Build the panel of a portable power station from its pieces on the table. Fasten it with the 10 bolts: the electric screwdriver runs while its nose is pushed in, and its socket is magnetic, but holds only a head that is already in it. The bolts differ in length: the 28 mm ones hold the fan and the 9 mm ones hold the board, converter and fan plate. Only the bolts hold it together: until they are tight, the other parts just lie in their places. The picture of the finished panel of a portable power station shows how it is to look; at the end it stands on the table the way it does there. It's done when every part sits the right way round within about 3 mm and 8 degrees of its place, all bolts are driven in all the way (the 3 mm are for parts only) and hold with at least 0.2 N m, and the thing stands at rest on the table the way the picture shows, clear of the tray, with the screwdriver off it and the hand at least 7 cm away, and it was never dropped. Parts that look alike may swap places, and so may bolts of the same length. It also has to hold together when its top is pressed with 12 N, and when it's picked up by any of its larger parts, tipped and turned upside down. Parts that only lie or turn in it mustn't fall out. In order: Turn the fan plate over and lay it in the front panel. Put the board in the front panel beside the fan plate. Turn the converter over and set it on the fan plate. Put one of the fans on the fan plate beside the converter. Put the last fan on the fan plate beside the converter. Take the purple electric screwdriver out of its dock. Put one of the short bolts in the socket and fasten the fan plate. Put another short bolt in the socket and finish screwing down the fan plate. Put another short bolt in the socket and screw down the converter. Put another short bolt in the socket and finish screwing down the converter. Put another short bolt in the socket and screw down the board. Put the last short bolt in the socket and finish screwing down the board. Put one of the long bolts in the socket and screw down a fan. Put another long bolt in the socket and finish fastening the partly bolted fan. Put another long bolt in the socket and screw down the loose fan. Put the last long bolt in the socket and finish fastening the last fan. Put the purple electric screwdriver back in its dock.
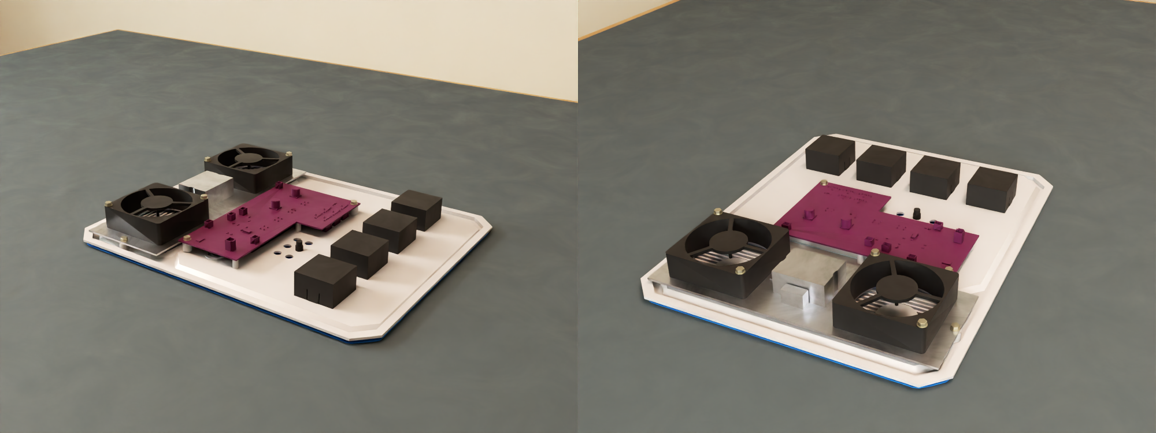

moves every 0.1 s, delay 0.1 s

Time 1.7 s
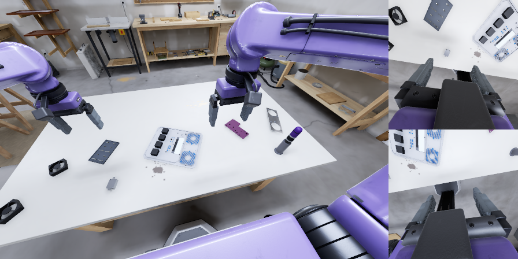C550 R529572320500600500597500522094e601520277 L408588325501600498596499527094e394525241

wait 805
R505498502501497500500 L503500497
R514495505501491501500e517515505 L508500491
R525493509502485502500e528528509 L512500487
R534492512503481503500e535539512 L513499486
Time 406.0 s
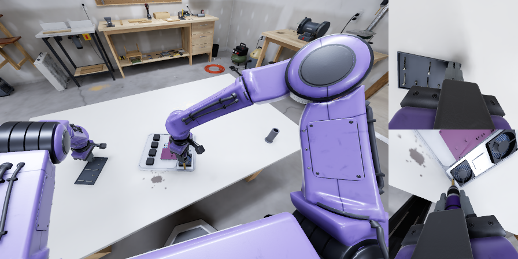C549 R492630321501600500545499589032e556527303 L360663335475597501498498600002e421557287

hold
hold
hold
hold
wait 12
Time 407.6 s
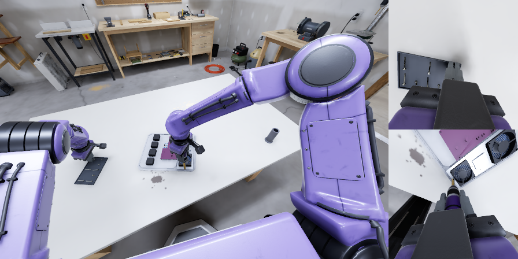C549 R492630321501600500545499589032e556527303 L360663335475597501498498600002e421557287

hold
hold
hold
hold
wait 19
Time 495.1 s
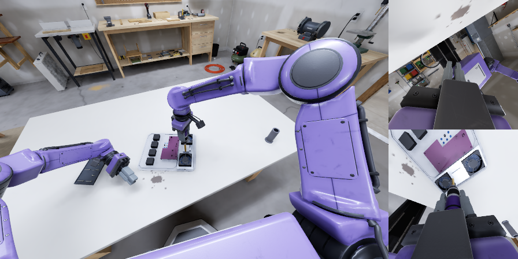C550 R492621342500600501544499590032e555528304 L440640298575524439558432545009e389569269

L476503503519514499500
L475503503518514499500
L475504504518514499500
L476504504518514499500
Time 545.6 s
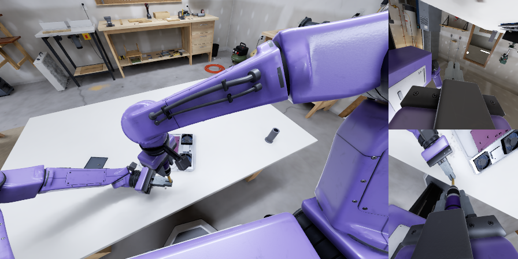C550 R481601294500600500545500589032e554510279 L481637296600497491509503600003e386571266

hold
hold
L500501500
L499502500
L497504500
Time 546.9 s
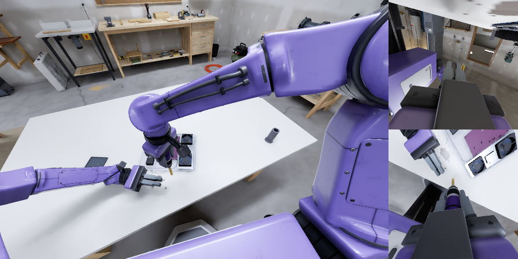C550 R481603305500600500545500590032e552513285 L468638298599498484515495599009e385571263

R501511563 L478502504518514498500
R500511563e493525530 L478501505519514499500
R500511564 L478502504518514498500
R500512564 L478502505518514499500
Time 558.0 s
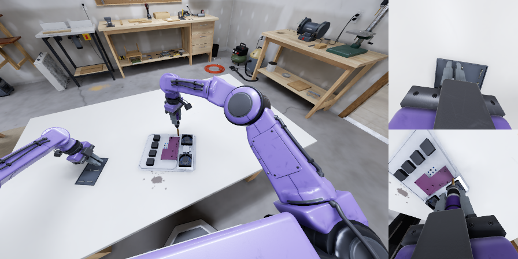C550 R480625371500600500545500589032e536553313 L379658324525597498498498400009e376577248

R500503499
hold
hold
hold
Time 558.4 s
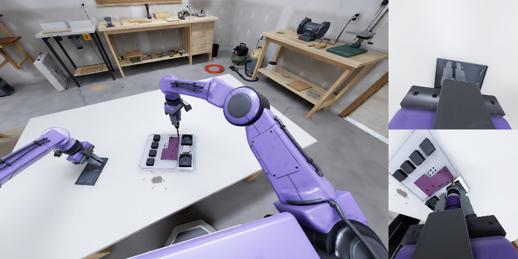C550 R479626371500600500545500590032e536553313 L379658324525597498498498400009e376577248

hold
hold
hold
hold
hold
R501499500
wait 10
R500501500
R500503500
hold
hold
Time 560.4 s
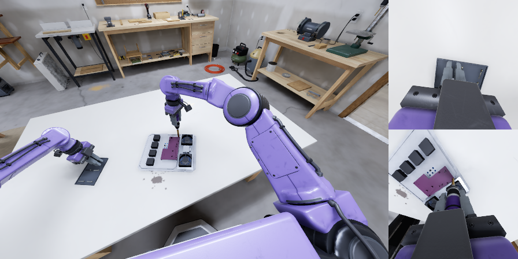C550 R480627371500600500545500589032e536554313 L379658324525597498498498400009e376577249

R501500499
hold
hold
hold
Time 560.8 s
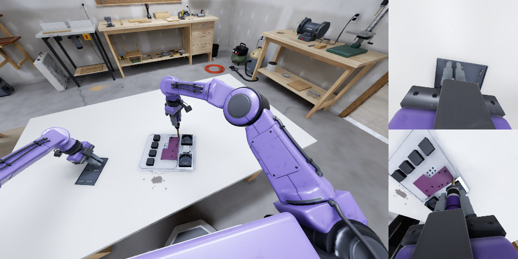C550 R480628371500600500545500589032e536554313 L379658324525597498498498400009e376577248

hold
R500500500
R500502500
R500505500
R500506500
R500507500
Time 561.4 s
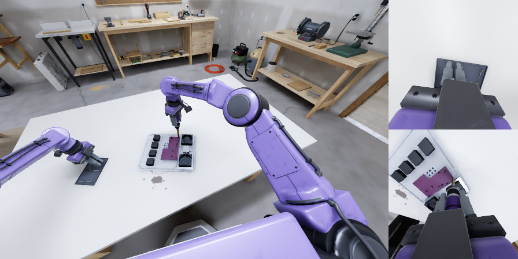C550 R480628371500600500545500589032e536554313 L379658324525597498498498400009e376577249

hold
hold
hold
hold
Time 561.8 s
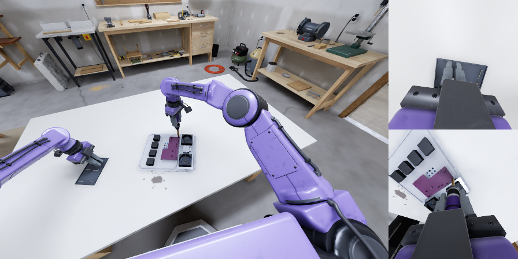C549 R480629372500600500545500589032e535555314 L379658324525597498498498400009e376577249

hold
hold
hold
Re496496497
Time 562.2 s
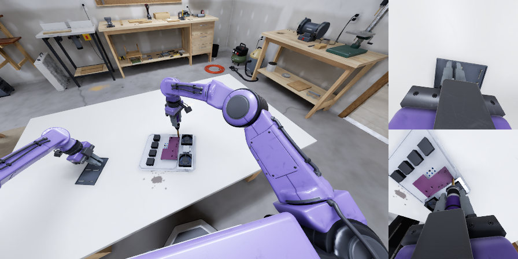C549 R479629372500600500545500589032e535555314 L379658324525597498498498400009e376577249

R500505500
hold
R500505500
R500505500
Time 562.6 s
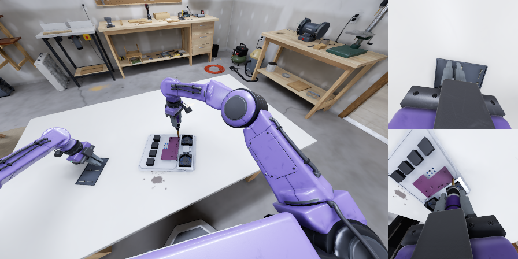C549 R479629372500600500545500589032e534554313 L379658324525597498498498400009e376577249

hold
R501506500
hold
hold
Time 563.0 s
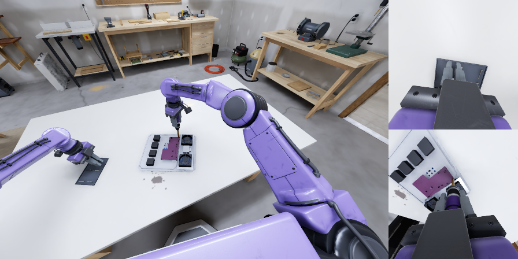C549 R479630372500600500545500589032e534554313 L379658324525597498498498400009e376577249

hold
R500506500
hold
hold
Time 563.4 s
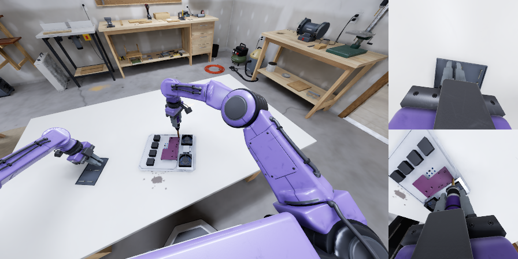C549 R480630372500600500545500589032e534554313 L379658324525597498498498400009e376577249

hold
hold
R500506500
hold
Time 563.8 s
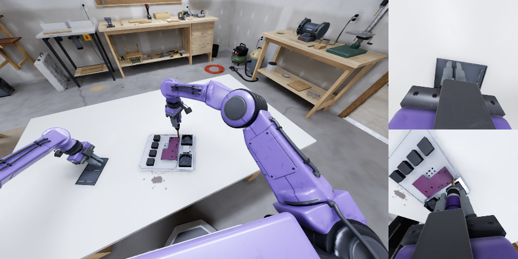C549 R479630372500600501545499589032e534554313 L379658324525597498498498400009e376577249

hold
hold
hold
R500506500
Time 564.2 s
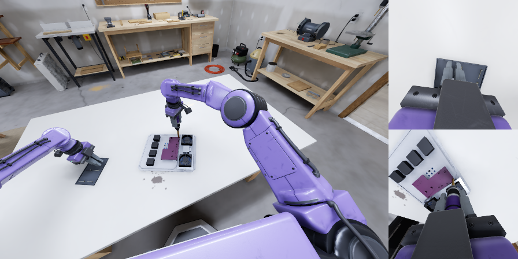C549 R479630372500600501545499589032e534555313 L379658324525597498498498400009e376577249

hold
hold
hold
hold
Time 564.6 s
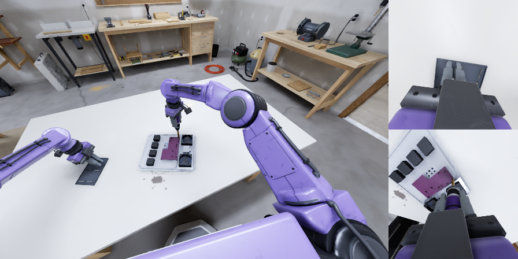C549 R479630372500600501545499589032e534555313 L379658324525597498498498400009e376577249

hold
R501506500
hold
hold
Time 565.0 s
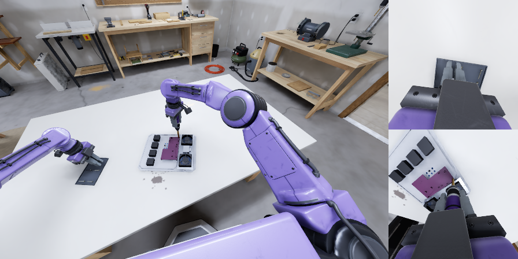C549 R479630372500600501544499590032e534555313 L379658324525597498498498400009e376577249

hold
hold
hold
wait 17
L500502501
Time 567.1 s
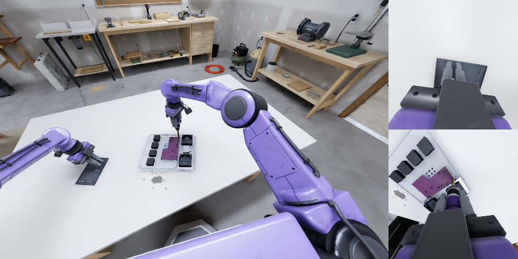C549 R480630372500600501545499589032e534555313 L379658324525597498498498400009e376577249

L500506501500499500500
L501510501
L501513501500498500500
L501514501500498500500
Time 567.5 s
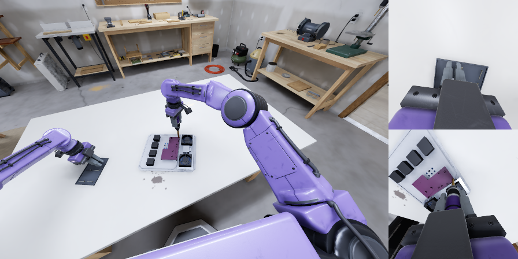C549 R480630372500600501545500589032e534555313 L379660324525597498498498400009e376578249

L500512501
L500508501
L500504501
hold
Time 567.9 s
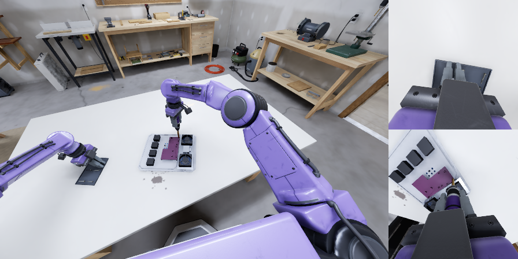C549 R480630372500600501545500589032e534555313 L380664325525597498500498400009e377579250

hold
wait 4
L500501501500500500497
hold
L500501500500500500497
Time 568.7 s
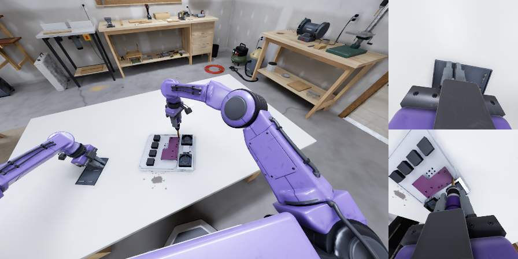C549 R480630372500600501545499589032e534555313 L380664325525597499500498400004e377579250

hold
hold
L500501501
hold
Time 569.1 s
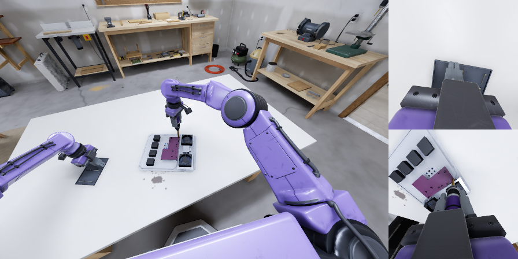C549 R480630372500600501545499589032e534554313 L380664324525597499500499400001e376579250

hold
L500501501499500500507
hold
hold
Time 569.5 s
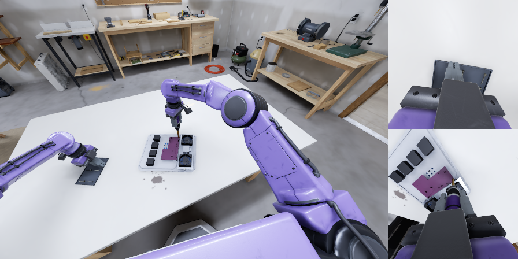C549 R480630372500600501545499589032e534555313 L379664324525597498500498400002e377579250

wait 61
R500505500 L501497501
R500501500 L501487501500499500500
R500496500 L504478500497498500500
R500490500 L510476496492494501500
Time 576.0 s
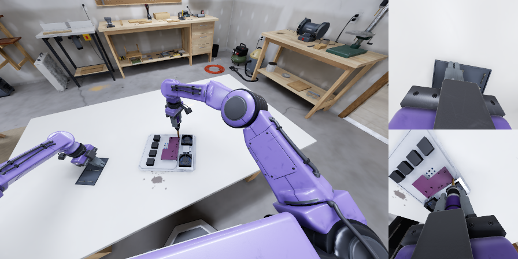C550 R480630372500600501545500589032e534554313 L380663324525597498500498400002e377579250

R500484500 L518482491486490501500
R500471500 L523490488483487501500e505494511
R500463497 L525494487481486501500
R500463488 L525497487481486501500
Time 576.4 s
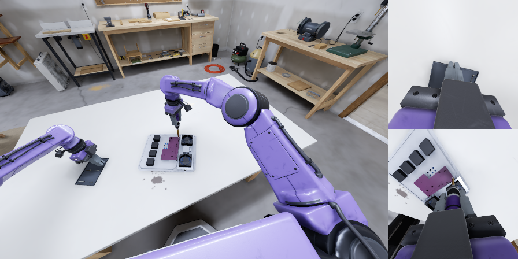C550 R480625371500600500545500590032e535552312 L385656322525596488511485402002e377575251

R500469476 L525498487481486501500
R501478460 L525498488481486501500
R501485446 L525498487481486501500
R502488438 L525497488482486501500
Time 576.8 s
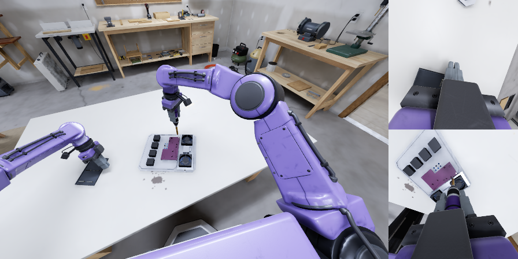C550 R479614364500600501545499589032e538541308 L394655317527592471528463411002e380573256

R501489435e518462474 L525497488482487501500
R501490435 L525496488482487501500
R501491436 L526497488481487502500
R502491437 L526496489481486502500
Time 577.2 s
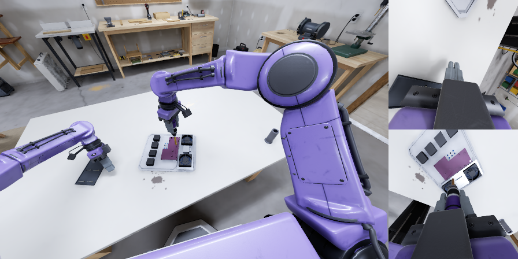C550 R480610343500600501545499589032e544526299 L403653314533584456542445427002e384573262

R502490437 L526496489481486501500
R501490436 L525496488482486501500
R500490436 L525496488482486501500
R500491437 L526496489482486501500
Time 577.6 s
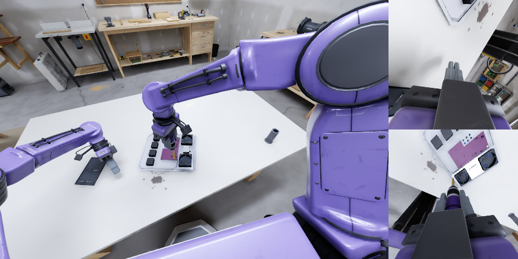C550 R481607321500600501545499589032e548516288 L413651310540572444554432450002e387572267

R500491441e509485476 L526496490481486501500
R501492452e510491486 L526495490481486501500e506506506
R500494464e510497497 L526496490482486501500
R500496478 L527496491482486501500
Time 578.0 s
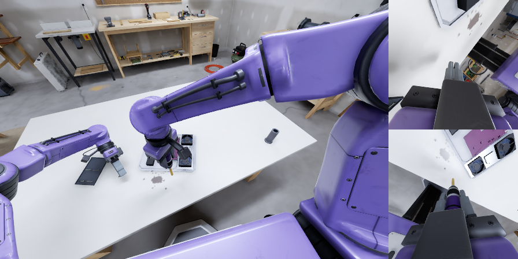C550 R481604300500600501545499589032e551510279 L422650307549559436561424477002e390573270

R499498488e505502505 L527496491482486501500
R499498495 L527496491481486501500
R500499498 L527496491481486501500
L526496492482486501500
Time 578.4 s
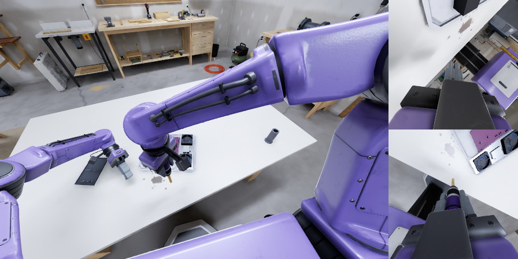C550 R481603294500600500545500589032e553510280 L432648304560546434564423505002e391575271

L526496492482486501500
L526496492482486501500
L526496492481486501500
L526496493482486501500
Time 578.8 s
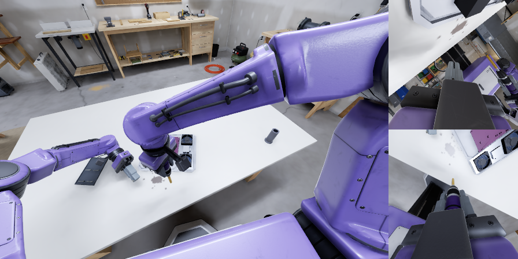C550 R481602294500600500545500589032e553510280 L441647302570532436562428533002e392576272

L526496493482486501500
L526496493482486501500
L526496493481486501500
L526496493481486501500
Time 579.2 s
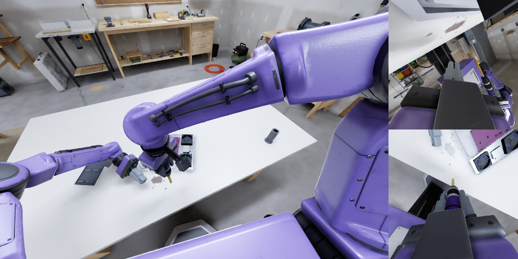C550 R481603294500600500545500589032e553510280 L450646300580519444555439558002e391577271

L526496493482486501500
L526496494482486502500
L525497494482486502500e492502491
L525497495482486502500
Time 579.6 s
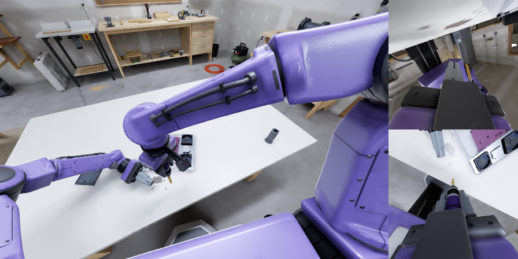C550 R481603294500600500545500589032e553510280 L459645298589508455544456578002e389577269

L526498494482486501500
L527497495482485501500
L528497495482486501500
L529497496482486502500
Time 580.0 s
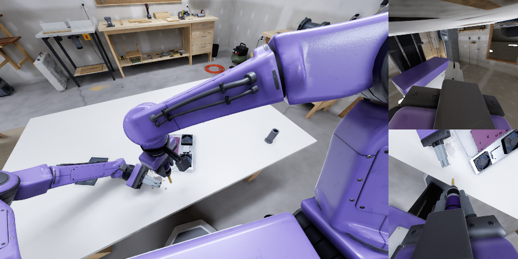C550 R481603294500600500545500589032e553510280 L469644297595501470530476593002e387578266

L529498497483487502500
L527499498485488501500
L522500499488490501500
L514500500
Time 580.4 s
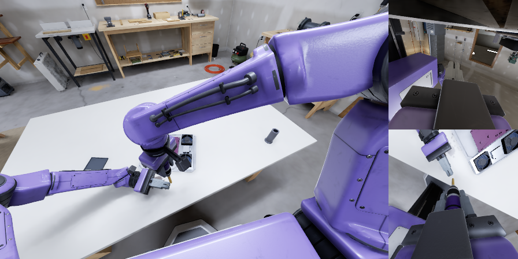C550 R481603294500600500545500589032e553510280 L478644296599498486514497599002e386579265

L506500500
hold
L500500500500500500500
hold
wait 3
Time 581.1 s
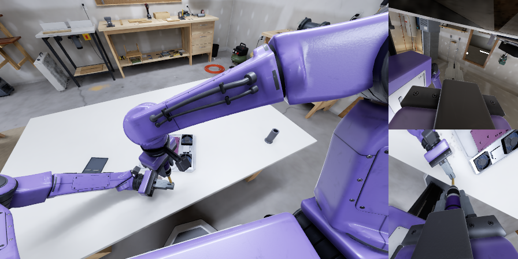C550 R481603294500600500545500589032e553510280 L482644296600498491509503600002e386579265

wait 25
L499499499500500500509
L497495501
L494490502500500500509
L494489502500500500509
L497490501500500500509
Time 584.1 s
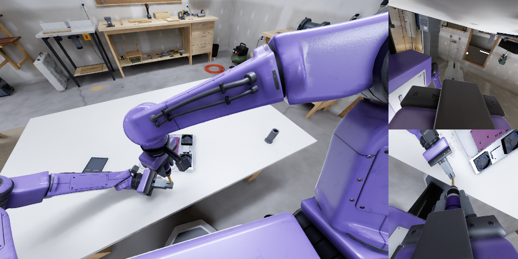C550 R481603294500600500545500589032e553510280 L480642296600498491509503600003e385578264

L500491500500500500509
L500490500
L500491500500500500509
L500492500500500499509
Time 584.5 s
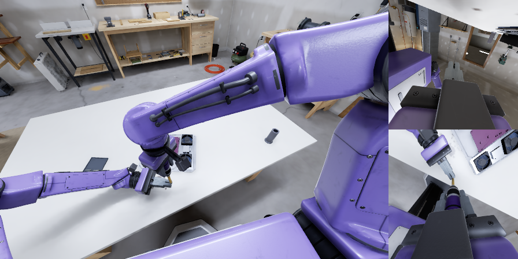C550 R481602294500600500545500589032e553510280 L480639296600499491509503600003e384576263

L500494500500500499509
hold
L500499500
L501503500500500499509
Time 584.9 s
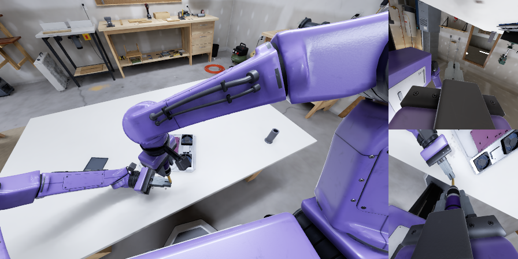C550 R481602294500600500545500589032e554510280 L480638296600499491509503600003e384574262

L503506500
L505507500
L504506499
hold
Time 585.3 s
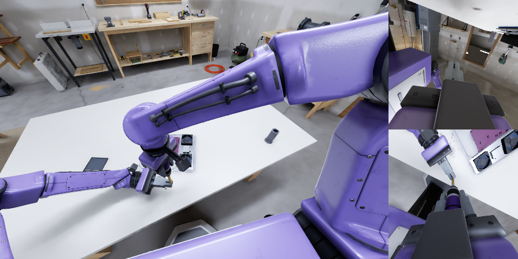C550 R481603294500600500545500589032e553510280 L481640297600498491509503600003e384576263

hold
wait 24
L499499500
L497498500
L496496500
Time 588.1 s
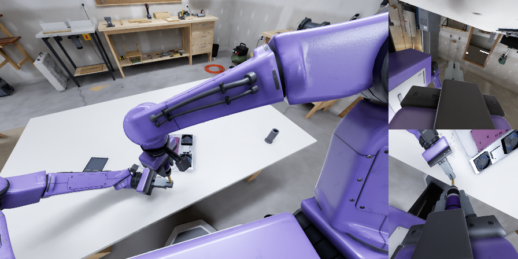C550 R481603294500600500545500589032e553510280 L481640296600498491509503600003e385577264

L497494500
L499492500
L500492500
L501493500
